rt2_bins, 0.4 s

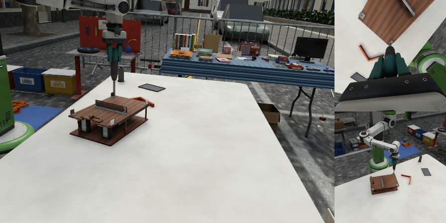R 675 -125 1018, 0 0 -100, -80 -60 0, 33. Base. Camera 1051 -1331 1266, -9 93 -36, 99 13 7

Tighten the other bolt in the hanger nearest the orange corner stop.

0 128 128 122 128 128 128 255 128 128 128
